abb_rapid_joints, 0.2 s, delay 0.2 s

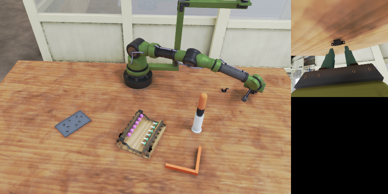R joints -60 78 32 35 -4 77 -113, 78 648 38, -64 37 -67, -50 -86 0, 34. Camera 1109 109 884, -74 -4 -68, -6 100 0
MoveAbsJ [-59.8,78.4,32.3,34.5,-3.6,76.5,-113.1], vmax, fine, tool0;
g_MoveTo 33.6;

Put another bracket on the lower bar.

MoveAbsJ [-59.9,78.8,32.2,33.9,-3.7,76.9,-113.2], vmax, fine, tool0;
